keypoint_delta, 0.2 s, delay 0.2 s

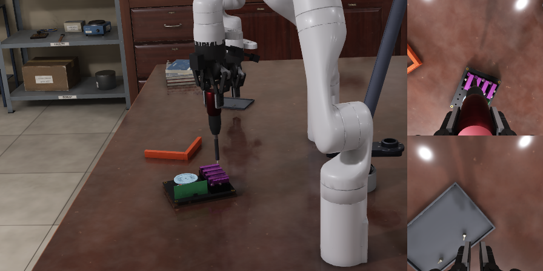R 62 701 2194, 2 100 -3, 42 -4 -91, 11. L -11 525 1602, 0 100 0, 63 0 -77, 37. Camera 1524, -2 36 93, 100 7 0

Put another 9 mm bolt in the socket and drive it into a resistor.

R506501512501500509491502505 L500499500476500529524500471
